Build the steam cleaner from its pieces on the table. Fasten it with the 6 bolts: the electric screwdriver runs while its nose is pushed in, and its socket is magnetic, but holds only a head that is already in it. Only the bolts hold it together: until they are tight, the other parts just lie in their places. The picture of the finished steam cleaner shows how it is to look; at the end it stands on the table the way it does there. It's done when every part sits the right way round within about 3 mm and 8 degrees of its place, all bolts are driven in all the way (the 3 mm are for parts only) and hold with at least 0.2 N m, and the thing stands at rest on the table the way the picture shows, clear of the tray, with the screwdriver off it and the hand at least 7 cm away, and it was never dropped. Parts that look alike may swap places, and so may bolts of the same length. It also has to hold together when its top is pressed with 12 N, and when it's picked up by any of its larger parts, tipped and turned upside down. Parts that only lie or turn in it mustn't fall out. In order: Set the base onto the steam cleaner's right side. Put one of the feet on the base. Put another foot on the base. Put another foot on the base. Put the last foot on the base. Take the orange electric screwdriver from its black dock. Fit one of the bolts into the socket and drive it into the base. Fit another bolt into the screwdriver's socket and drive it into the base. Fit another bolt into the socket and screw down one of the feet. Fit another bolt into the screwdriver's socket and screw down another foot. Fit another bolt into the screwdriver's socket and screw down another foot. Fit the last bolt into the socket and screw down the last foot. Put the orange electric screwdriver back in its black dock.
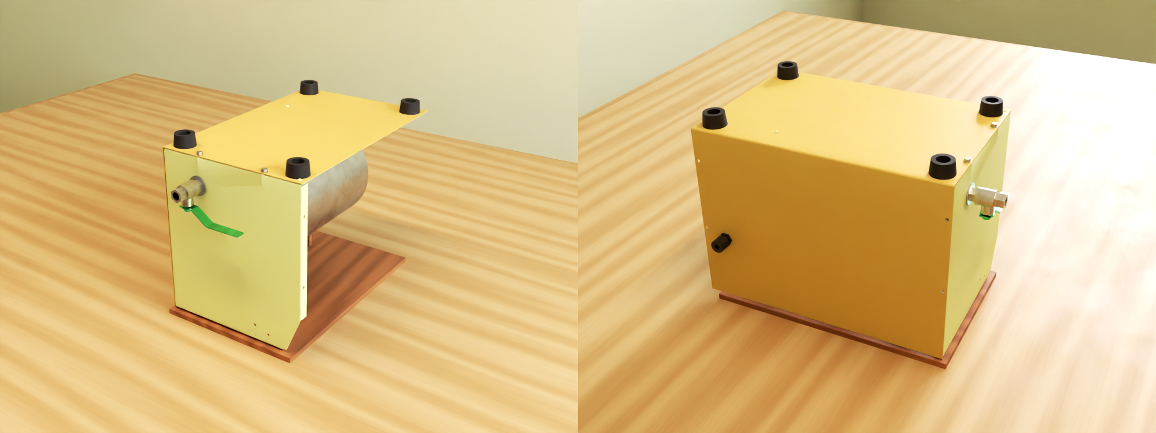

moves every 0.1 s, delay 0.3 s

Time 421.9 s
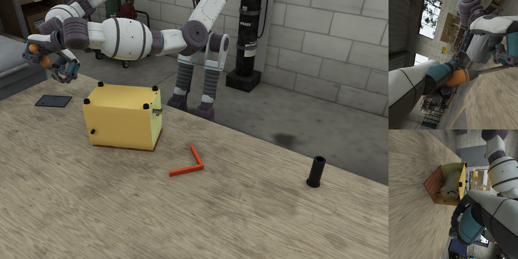C536 R365658562474561425594500467000t524550633i528565635m508555583e352628720 L351628532439574472571536439000t585383598i531461587m507460573e498619579

R501507505m500500501
R500506504e498499504
R500505504
R500504503m500500501
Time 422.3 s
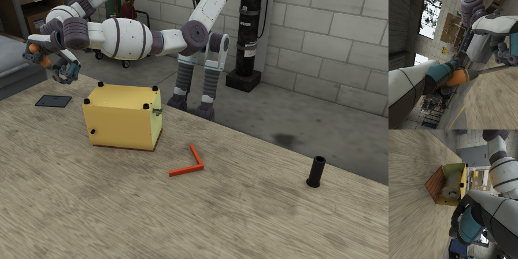C536 R365661563474561425594500467000t524550633i528564635m509555581e352629721 L351628531439574472571536439000t585383598i531461587m507460573e498619579

hold
hold
hold
hold
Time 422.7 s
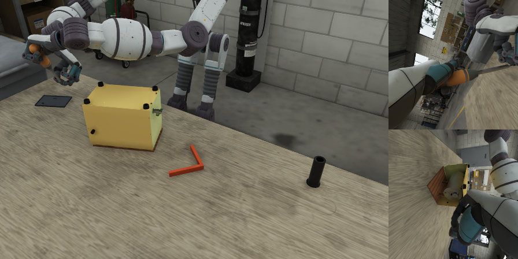C536 R365663564474561425594500467000t524551633i528564635m508555582e352629723 L351628532439574472571536439000t585383598i531461587m507460573e498620579

hold
Rm500500501
hold
hold
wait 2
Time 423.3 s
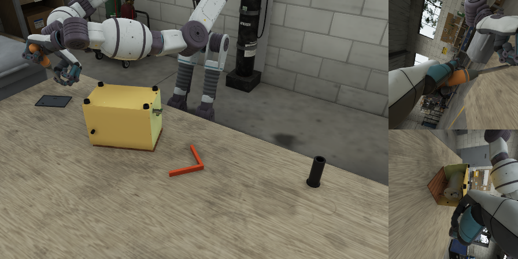C536 R365663564474561425594500467000t524551633i528564635m508555583e352629723 L351628532439574472571536439000t585383598i531461587m507460573e498620579

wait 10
R501500502t500502499 L501497500
R503501511t500500499i499502500m500500502 L502488500
R503503521501499501500t500495500i499507501m500499506 L506479499
R496508526506496505500t500491501i499510501m500497506 L521479495497500498500
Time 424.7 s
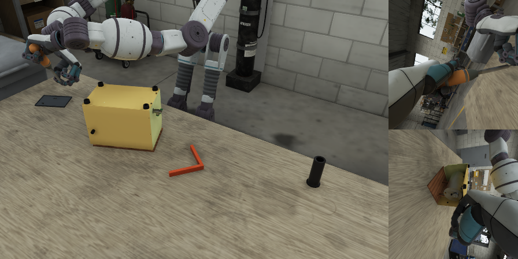C536 R365663564474561425594500467000t524551633i528564635m508555583e352629723 L351628532439574472571536439000t585383598i531461587m507460573e498620579

R485514527513492509500t500492500i499508500m500499505 L537486490494500497500
R476519522518487512500 L546492486493500497500
R470521518522484513500m500502503 L547495485493501497500
R466523516524482512500m500501502 L547495485493501497500e541500489
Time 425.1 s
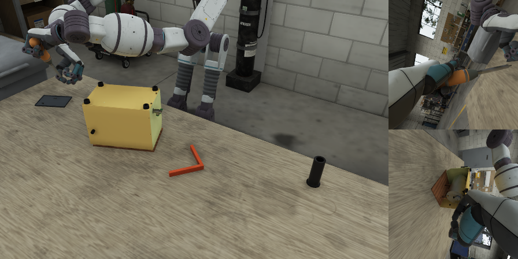C536 R365665572474563427595504469000t524546633i527571635m509553589e350626729 L355622531439574470571534439000t585383598i531461587m507460573e501618576

R464522516524482510500 L547493486493501496500
R465522517524481507500 L548492487493501496500
R466524517525480506500 L549495487493500496500
R465524515525480504500 L550496485493500497500
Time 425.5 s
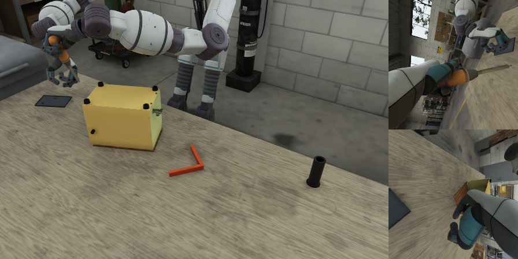C536 R351676583477579444596528501003t524541633i527575635m509554593e347618718 L378619523442571461572522435000t585383598i531461587m507460573e523619570

R464524514524480502500 L550495485493501497500
R465525515523481500500 L548495486493501496500e541494495
R466524516522484498500 L546494487493500496500
R472518513518488498500 L546492487494500496500
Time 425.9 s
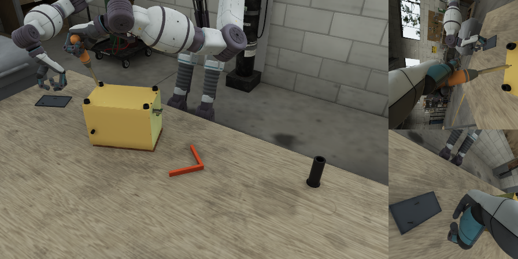C536 R338686590484592464589529534003t524541633i527575635m509554593e348616703 L396616518445569453573513433000t585383598i531461587m507460573e537620568

R480511509513491498500 L547492487494500497500
R489505505508495500500 L548493487493501497500
L546496488493501496500
L537499491494500497500
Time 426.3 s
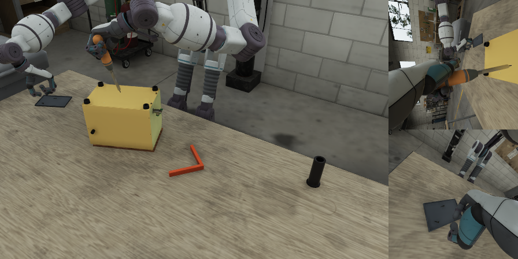C536 R325696598494599489578511561003t524541633i527575635m509554593e354614681 L416614511447565446573502432000t585383598i531461587m507460573e554618567

R500500501 L526504493496500498500
L513509495498500498500
L504510497
hold
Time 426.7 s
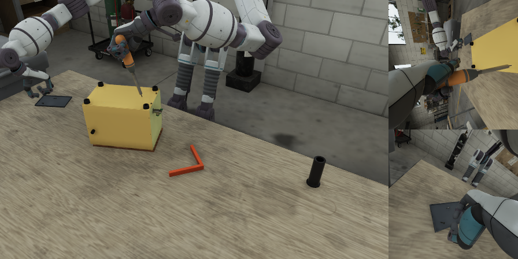C536 R322697599495600495576507565003t524541633i527575635m509554593e357613674 L437612505449560438572491432000t585383598i531461587m507460573e572617569

L500501501
hold
L500499501
hold
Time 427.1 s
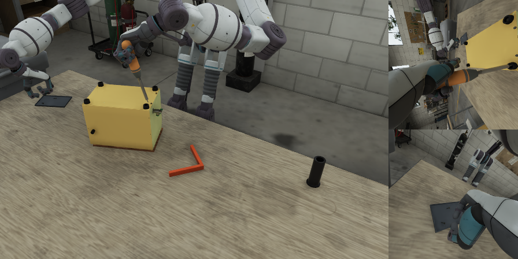C536 R322698599495600496576507565003t524541633i527575635m509554593e357613674 L439616504450560438572489432000t585383598i531461587m507460573e573618569

hold
hold
hold
hold
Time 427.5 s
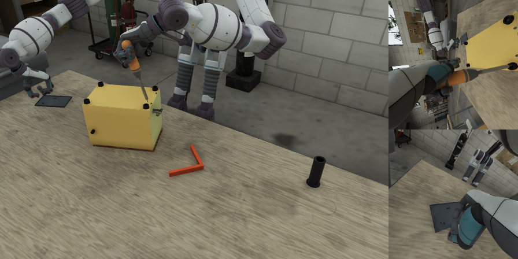C536 R322697599495600496576507565003t524541633i527575635m509554593e357613674 L439616504450560437572489432000t585383598i531461587m507460573e573618569

hold
hold
hold
hold
hold
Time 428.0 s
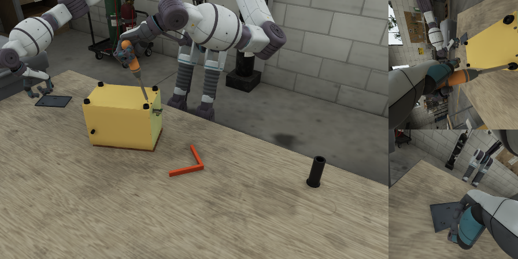C536 R322697599495600496576507565003t524541633i527575635m509554593e357613674 L438616504450560437572489432000t585383598i531461587m507460573e573618569

hold
hold
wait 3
L500502500
L499505499
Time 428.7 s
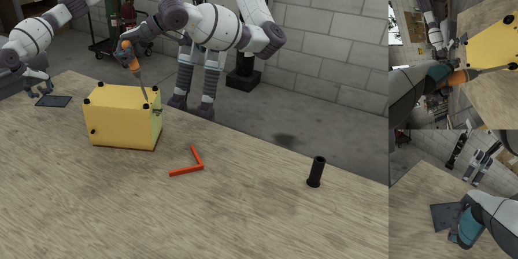C536 R322697599495600496576507565003t524541633i527575635m509554593e357613674 L438616504450560437572489432000t585383598i531461587m507460573e573618569

L497507499
L497507499
L499507499
L500507500
L501505500
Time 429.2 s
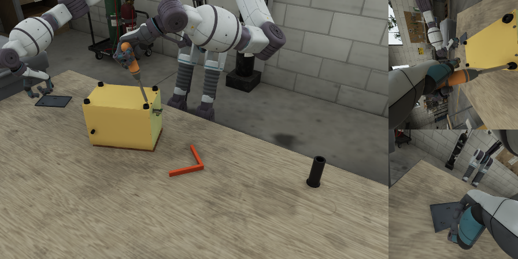C536 R322697599495600496576507565003t524541633i527575635m509554593e357613674 L438618504450560438572489432000t585383598i531461587m507460573e572619569

hold
L500502500
L500501500
L500501500
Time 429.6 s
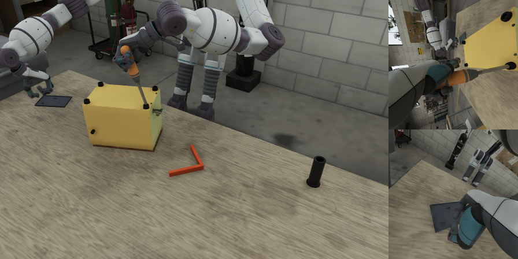C536 R322697599495600495576507565003t524541633i527575635m509554593e357613674 L437620504450560438572489432000t585383598i531461587m507460573e572620570

L500500500
L499500500
hold
L499500500
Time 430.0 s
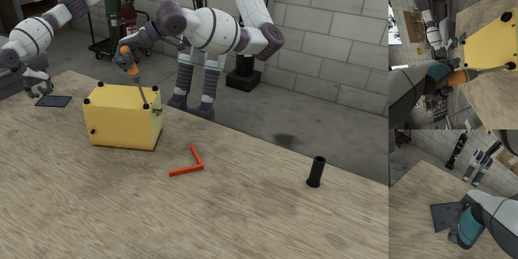C536 R322698599495600496576507565003t524541633i527575635m509554593e357613674 L437620503450560438572489432000t585383598i531461587m507460573e571619570

L499499500
L498499500
hold
L498499500
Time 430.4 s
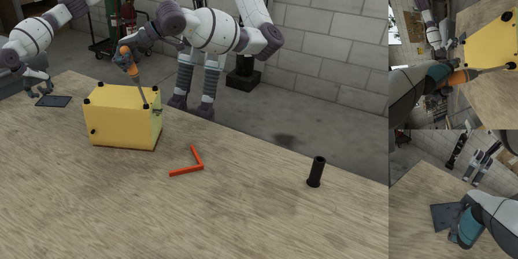C536 R322697599495600496576507565003t524541633i527575635m509554593e357613674 L437620503450560438572489432000t585383598i531461587m507460573e571619570

hold
L503498501500500503500
L508497502500500505500
L511497502500500506500
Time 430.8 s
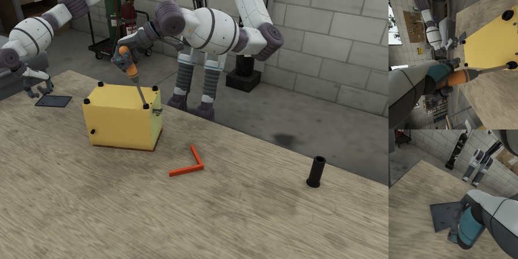C536 R322697599495600496576507565003t524541633i527575635m509554593e357613674 L436620503450560438572489432000t585383598i531461587m507460573e570620570

L511496502499500506500
L510497502499500506500
L509498502500500506500
L509498502500500505500
